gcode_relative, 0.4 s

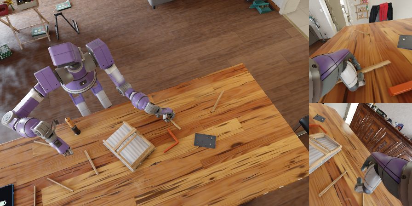R 483 -300 1023, 0 1 -100, 97 26 0, 14, tips 18 27 107, 17 67 108, 6 44 74, -10 40 66. L 565 401 757, 42 3 -91, 7 -100 0, 3, tips 18 -33 107, 18 -58 108, 7 -45 63, -10 -43 56. Base. Camera 1285 -105 2397, -47 25 -84, 57 82 -7

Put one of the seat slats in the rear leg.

T1 G91 G1 X0.0 Y0.0 Z0.0 A0.0 B0.0 C0.0 S13.1
T2 G91 G1 X0.1 Y-4.5 Z25.1 A-0.7 B0.7 C-3.9 S0.0
